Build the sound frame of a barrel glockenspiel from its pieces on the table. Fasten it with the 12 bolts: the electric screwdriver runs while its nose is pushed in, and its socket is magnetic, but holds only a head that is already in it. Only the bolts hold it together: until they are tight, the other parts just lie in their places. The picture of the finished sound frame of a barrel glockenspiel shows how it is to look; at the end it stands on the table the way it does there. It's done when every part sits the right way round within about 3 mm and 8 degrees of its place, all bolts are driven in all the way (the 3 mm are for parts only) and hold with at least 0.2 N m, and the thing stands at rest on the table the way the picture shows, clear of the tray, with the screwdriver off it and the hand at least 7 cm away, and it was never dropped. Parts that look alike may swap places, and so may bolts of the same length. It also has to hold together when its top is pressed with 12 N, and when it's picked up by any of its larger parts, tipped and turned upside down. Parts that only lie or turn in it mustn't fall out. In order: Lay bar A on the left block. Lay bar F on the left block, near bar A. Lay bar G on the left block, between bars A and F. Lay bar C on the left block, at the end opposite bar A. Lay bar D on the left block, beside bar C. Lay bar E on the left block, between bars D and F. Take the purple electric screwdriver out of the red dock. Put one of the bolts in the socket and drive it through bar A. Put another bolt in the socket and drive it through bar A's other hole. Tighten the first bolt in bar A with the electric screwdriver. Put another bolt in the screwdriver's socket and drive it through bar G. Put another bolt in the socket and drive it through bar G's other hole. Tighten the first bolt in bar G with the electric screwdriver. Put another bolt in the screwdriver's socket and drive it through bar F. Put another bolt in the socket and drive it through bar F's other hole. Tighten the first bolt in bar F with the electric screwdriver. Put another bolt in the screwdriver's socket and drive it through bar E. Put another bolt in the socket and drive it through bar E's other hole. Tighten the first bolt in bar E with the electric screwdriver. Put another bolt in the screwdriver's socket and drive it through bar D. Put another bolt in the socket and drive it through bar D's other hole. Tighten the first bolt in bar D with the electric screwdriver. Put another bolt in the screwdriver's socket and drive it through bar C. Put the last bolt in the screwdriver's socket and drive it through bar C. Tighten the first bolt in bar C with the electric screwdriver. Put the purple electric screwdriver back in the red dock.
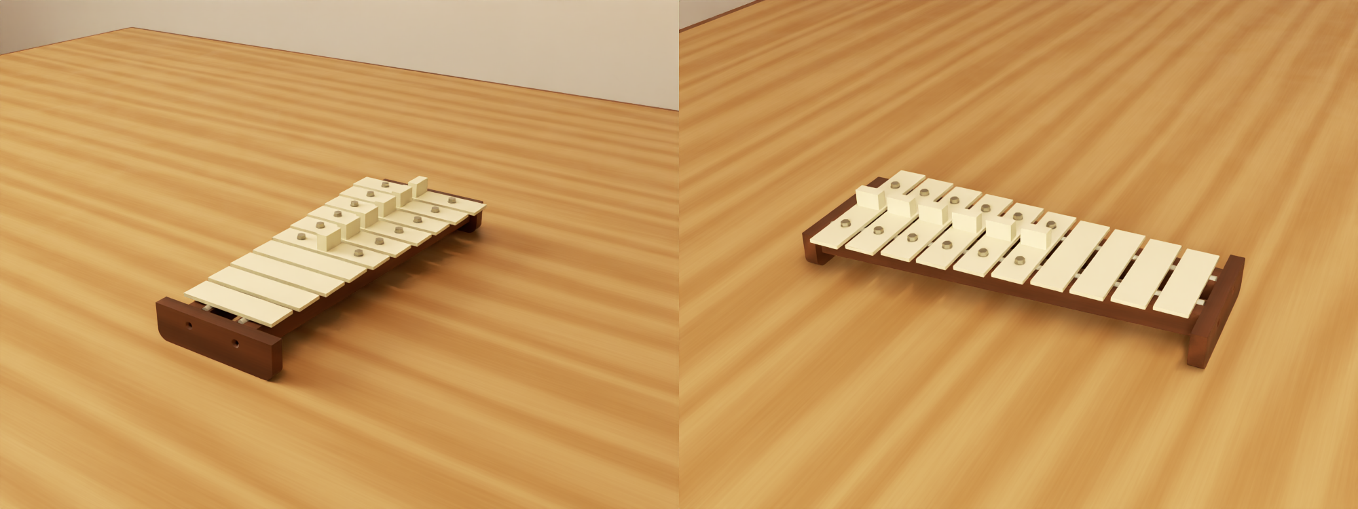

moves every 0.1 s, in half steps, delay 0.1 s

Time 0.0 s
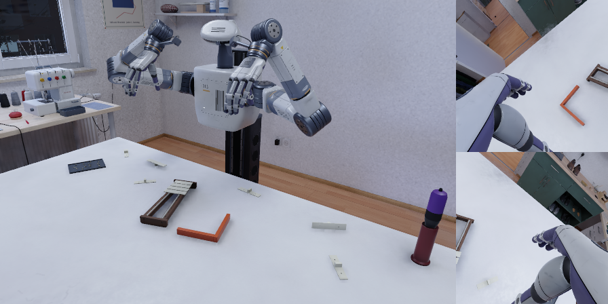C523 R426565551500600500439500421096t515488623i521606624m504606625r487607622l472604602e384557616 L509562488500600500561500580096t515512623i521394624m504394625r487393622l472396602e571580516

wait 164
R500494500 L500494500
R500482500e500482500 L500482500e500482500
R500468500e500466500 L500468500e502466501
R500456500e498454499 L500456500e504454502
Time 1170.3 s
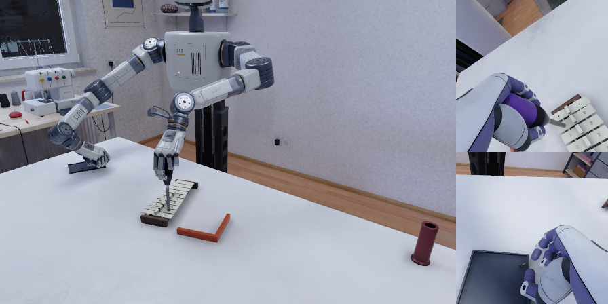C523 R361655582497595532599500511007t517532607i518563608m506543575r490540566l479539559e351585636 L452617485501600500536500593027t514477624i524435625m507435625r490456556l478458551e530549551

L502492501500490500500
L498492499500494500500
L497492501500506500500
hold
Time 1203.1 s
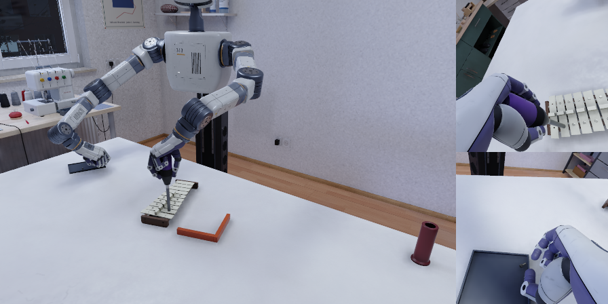C523 R361654582497595532599500511007t517532607i518563608m506543575r490540566l479539559e351584635 L452617485501600499600499505027t515478624i523435625m506435625r490456556l478458551e520558551

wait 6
L500498500
L503500499
L503502499
L503506499
L503508499
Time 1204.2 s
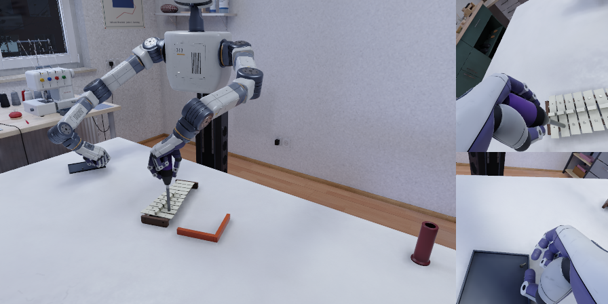C523 R361654583497595532599500511007t517532607i518563608m506543575r490540566l479539559e351584635 L452617485500600499600500505027t515477624i523435625m506435625r490456556l478458551e520558551

L503510499
L501510498
hold
L502510501
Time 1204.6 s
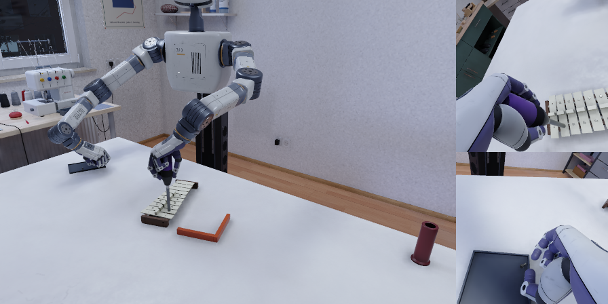C523 R361654583497595532599500511007t517532607i518563608m506543575r490540566l479539559e351584635 L452617485500600499600500506027t517478624i523435626m506436625r490456556l478458551e519558551

hold
Lt496465486i498517494m500511495
hold
Li498516494
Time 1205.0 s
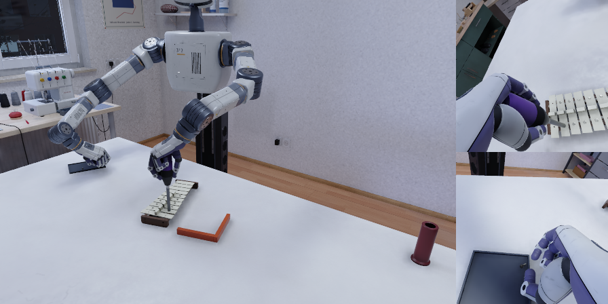C523 R361654583497595532599500511007t517532607i518563608m506543575r490540566l479539559e351584635 L452617485500600498600500506027t516478624i523435625m506436625r490456556l478458551e520558551

hold
hold
hold
hold
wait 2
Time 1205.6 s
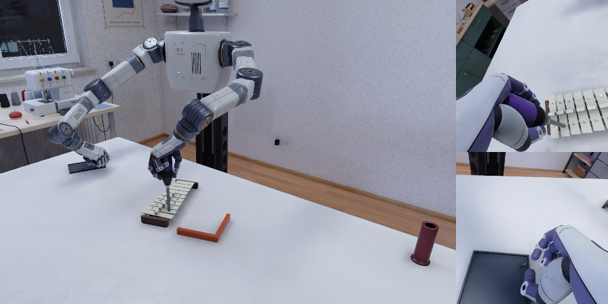C523 R361654583497595532599500511007t517532607i518563608m506543575r490540566l479539559e351584635 L452617485500600499600500506027t515478624i523435625m506436625r490456556l478458551e520558551

hold
Lt500465487
L502508501
L502504501500496500500
L502502501500492500500
L503500499500492500500i498515495m500513495
L503500499
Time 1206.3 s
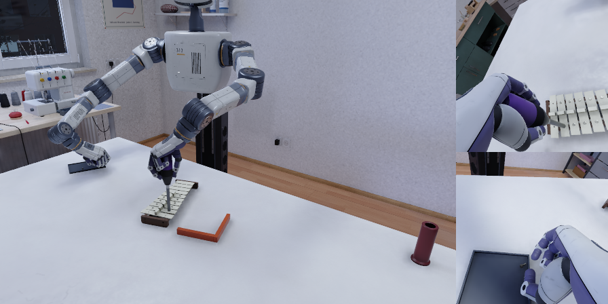C523 R361654582497595532599500511007t517532607i518563608m506543575r490540566l479539559e351584635 L452617485500600498600500510027t515478624i523435625m506435625r490456556l478458551e522558551

L500500500500506500500
L500498500500512500500
L500498500501500498500
L501496498500490500500
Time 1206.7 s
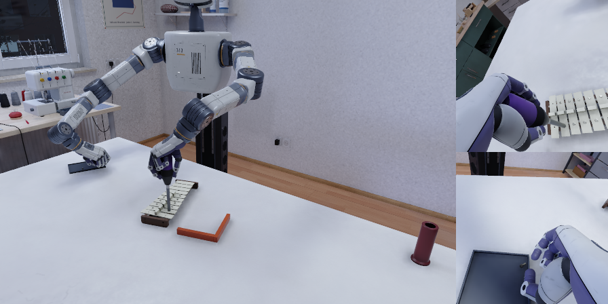C523 R361655582497595532599500511007t517532607i518563608m506543575r490540566l479539559e351584635 L452617485500600499600500507027t515478624i524435625m507435626r490456556l478458551e521558551

L502496501500502500500
L502496501500512500500
L500494500500500500500
L499494502501488498500
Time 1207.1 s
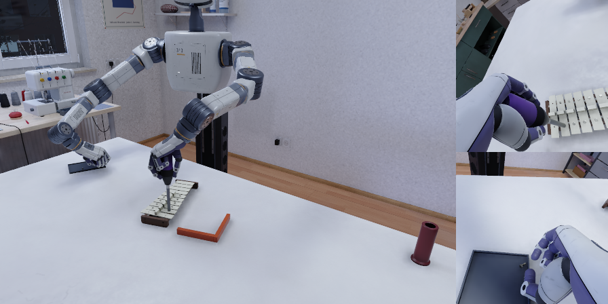C523 R361655582497595532599500511007t517532607i518563608m506543575r490540566l479539559e351584635 L452617485500600499600500506027t515478624i524435625m507435626r490456556l478458551e521558551

L499494502499502497500
L500492500498512499500
L500492500500500500500
L500492500500490500500
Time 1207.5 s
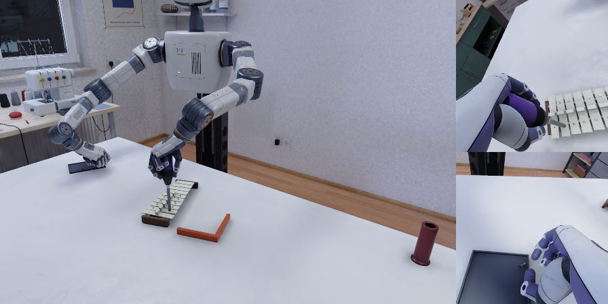C523 R361655582497595532599500511007t517532607i518563608m506543575r490540566l479539559e351584635 L452616485501600499600499506027t514478624i524435625m507435626r490456556l478458551e520558551

L500492500500498500500
L499492502500506500500m499513494
L499496502500506500500
hold
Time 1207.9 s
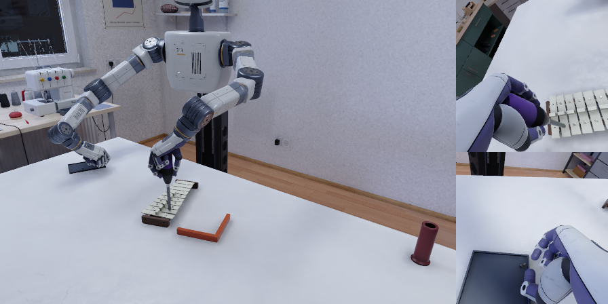C523 R361654582497595532599500511007t517532607i518563608m506543575r490540566l479539559e351584635 L452615485501600499600499505027t514478624i524435625m507435625r490456556l478458551e520558551

hold
hold
hold
hold
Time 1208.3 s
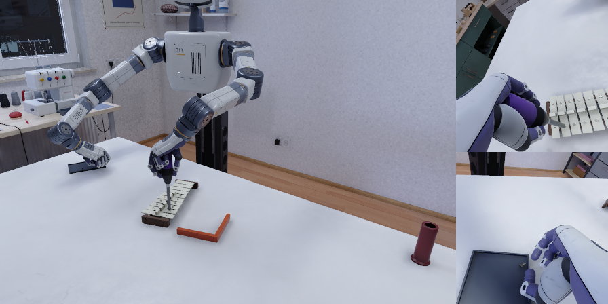C523 R361654582497595532599500511007t517532607i518563608m506543575r490540566l479539559e351584635 L452616485501600499600499505027t514478624i524435625m506435625r490456556l478458551e520558551

hold
Lt502465487
hold
hold
hold
hold
L500498500
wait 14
Lt503465487
hold
hold
hold
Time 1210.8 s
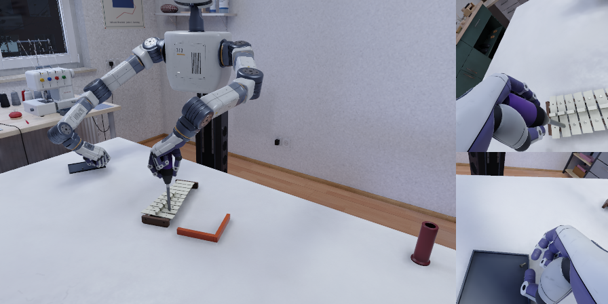C523 R361654582497595532599500511007t517532607i518563608m506543575r490540566l479539559e351584635 L452616485501600499600499505027t515478624i524435625m506435625r490456556l478458551e520558551

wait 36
R500500504500496500500
R500500509500490500500i500499500
R501502512500482500500
R504504511500476500500
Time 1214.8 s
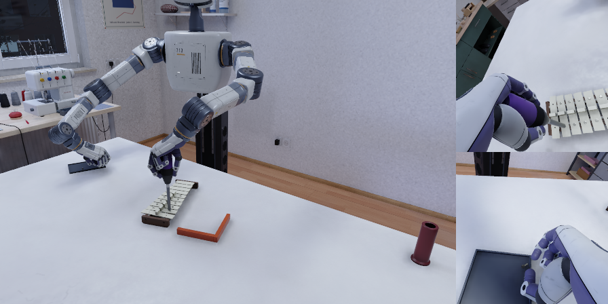C523 R361655584494595531598500518007t517531607i518562608m506543575r490540566l479539559e351584635 L452616485501600499600499505027t515478624i524435625m506435625r490456556l478458551e520558551

R505506509500476500500
R502508505500480500500
R501510503500488500500
R501508503
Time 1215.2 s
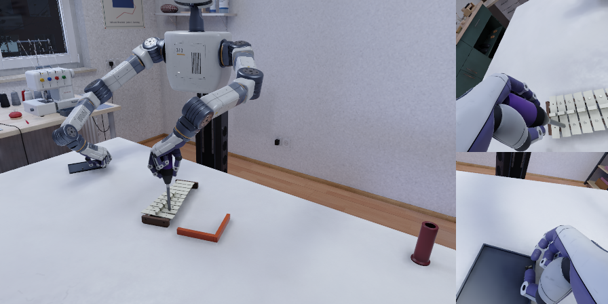C523 R362657585490595530595500532007t517531607i518562608m506543575r490540566l479539559e353585633 L452616485501600499600499505027t515478624i524435625m506435625r490456556l478458551e520558551

R502506501500498500500
R500506500
hold
hold
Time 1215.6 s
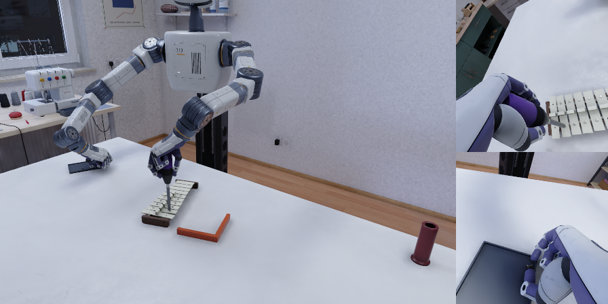C523 R362658585490595530594500533006t517531607i518562608m506543575r490540566l479539559e353585633 L452616485501600499600499505027t515478624i524435625m506435625r490456556l478458551e520558551

hold
Ri499501500
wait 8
Rt500501500i500499501
Rt500505500i500495501 Lt503465487
hold
Ri501495500
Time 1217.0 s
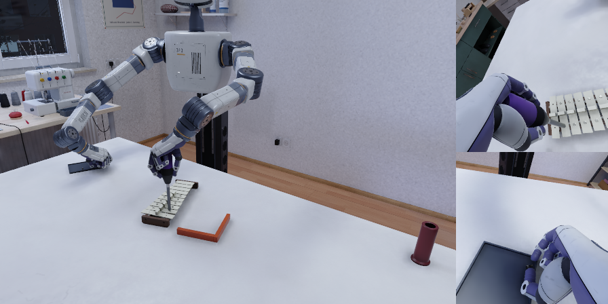C523 R362658585490595530594500533001t517535607i518559609m506543575r490540566l479539559e353585633 L452616485501600499600499505027t515478624i524435625m506435625r490456556l478458551e520558551

Ri501494500
Rt500501500i501494500
Rt500496500i500495500
Rt500500499i500498499m500500499
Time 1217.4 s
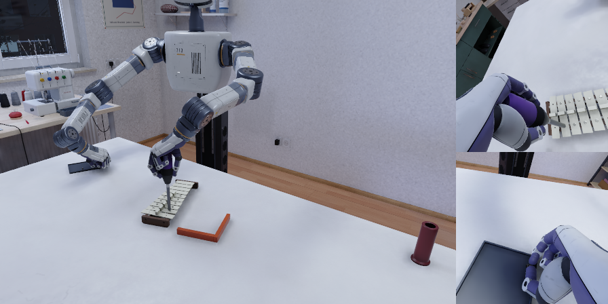C523 R362658585490595530594500533000t517536607i519553609m506543575r490540566l479539559e353585633 L452616485501600499600499505027t515478624i524435625m506435625r490456556l478458551e520558551

Rt500502498i500498498m500500497r500501498l500501498
R500502500r500500497l501500497
R500500500m500500497
Ri500499500m500500497r500500497l500500498
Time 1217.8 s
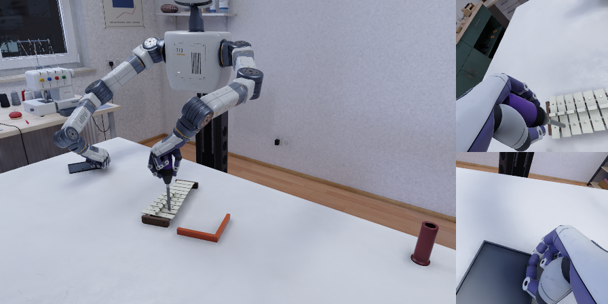C523 R362658585490595530595500533000t517537605i519551607m507543572r490540563l479539557e354585633 L452616485501600499600499505027t515478624i524435625m506435625r490456556l478458551e520558551

Rm500500497
Rt500501500l500501499
Rt500502500r500501499l500501499
Ri500499499
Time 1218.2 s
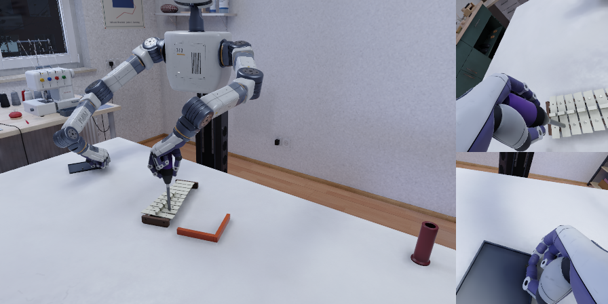C523 R362658585490595530594500533000t517538605i519551607m507543569r490540561l479540555e354585633 L452616485501600499600499505027t515478624i524435625m506435625r490456556l478458551e520558551

hold
hold
Ri500498500
R499500502
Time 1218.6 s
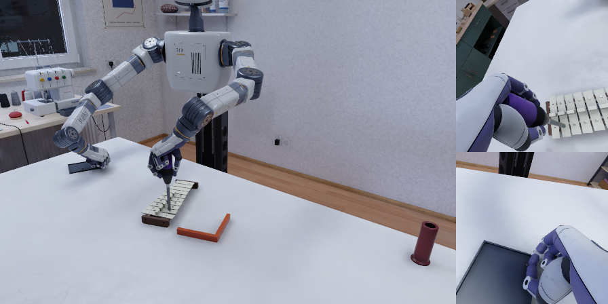C523 R362658585490595530594500533000t517538605i519551607m507543569r490541561l479540555e354585633 L452616485501600499600499505027t515478624i524435625m506435625r490456556l478458551e520558551

hold
R501502503t500502500
R498502504
R494502504
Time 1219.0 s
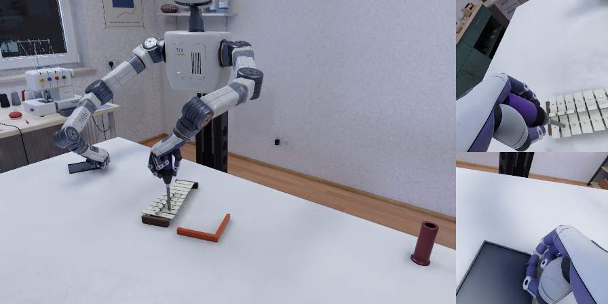C523 R362658585490595530594500533000t517538606i519550608m507543569r490541561l479540555e353585633 L452616485501600499600499505027t515478624i524435625m506435625r490456556l478458551e520558551

R489502504
R489502504t501502499
R490502507
R490500507
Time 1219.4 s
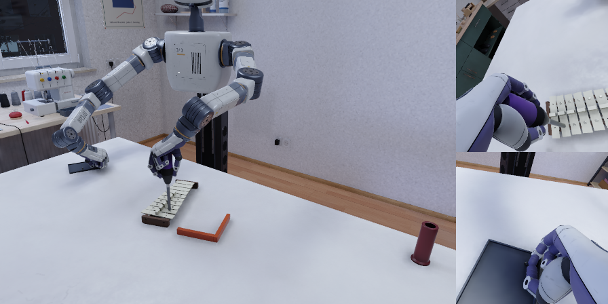C523 R360658586490595530595500533000t517539606i519550607m507543569r490541561l479540555e353585634 L452616485501600499600499505027t515478624i524435625m506435625r490456556l478458551e520558551

R491500505
R491502505
R491502505
R491500505
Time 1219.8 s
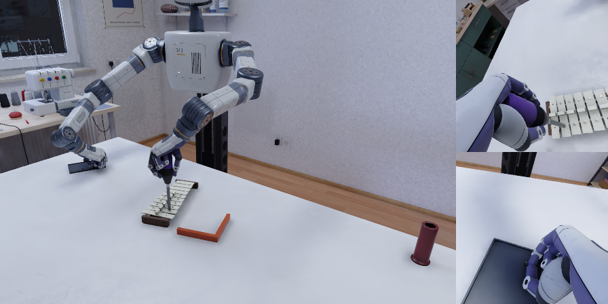C523 R358658587490595530595500533000t518539606i519550607m507543569r490541561l479540555e352585634 L452616485501600499600499505027t515478624i524435625m506435625r490456556l478458551e520558551

R491500505
R489502504
R492502503
R497500503
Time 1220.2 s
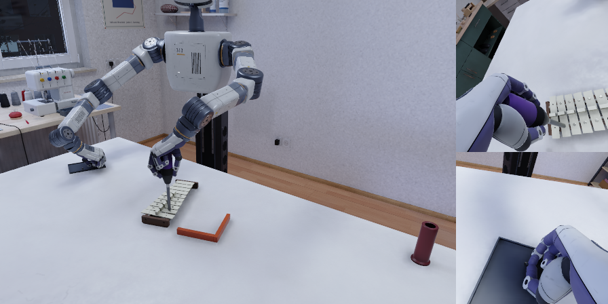C523 R356658588490595530594500533000t518539606i519550607m507543569r490541561l479540555e352585634 L452616485501600499600499505027t515478624i524435625m506435625r490456556l478458551e520558551

hold
hold
hold
hold
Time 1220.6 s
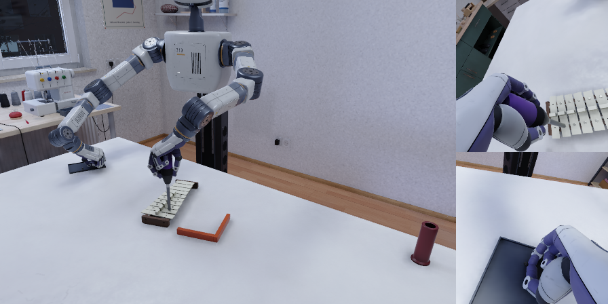C523 R356658588490595530594500533000t518539606i519550608m507543569r490541561l479540555e352585635 L452616485501600499600499505027t515478624i524435625m506435625r490456556l478458551e520558551

Re526542509
hold
hold
Ri500500499r499500501l500500501
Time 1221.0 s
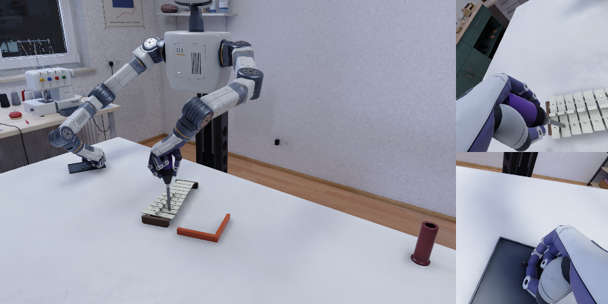C523 R356658588490595530595500533000t518539606i519550608m507543569r490541561l479540555e355590636 L452616485501600499600499505027t515478624i524435625m506435625r490456556l478458551e520558551

Rt500499500i499504500m500500502r500500502l500499502
Rt500498500i499507500r500498503l500499504
Rt500497500i499507500r500499503l501499503
Rm500500502r500500502
